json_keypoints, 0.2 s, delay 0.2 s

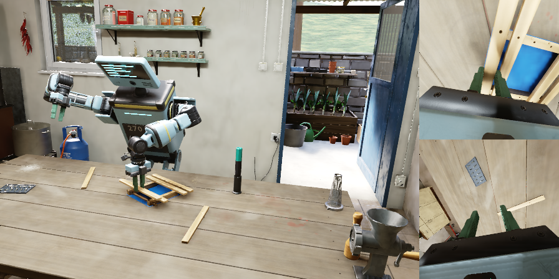R 457 -328 328, 42 0 -91, -91 0 -42, 48. L 615 210 64, 0 0 -100, -88 48 0, 24. Base. Camera 1918 851 691, -94 -22 -26, -24 97 3
{"right": {"points": [406.5, -328.4, 436.6, 488.3, -328.3, 342.4, 426.6, -328.4, 313.5]}, "left": {"points": [614.3, 209.4, 183.6, 595.3, 220.1, 63.6, 634.1, 198.9, 63.7]}, "base": [0.0, 0.0, 0.000]}

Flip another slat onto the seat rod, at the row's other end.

{"right": {"points": [406.6, -328.5, 436.3, 488.3, -328.4, 342.1, 426.7, -328.5, 313.2]}, "left": {"points": [614.4, 209.3, 180.8, 606.0, 214.3, 60.8, 623.6, 204.7, 60.8]}, "base": [0.0, -0.1, 0.000]}
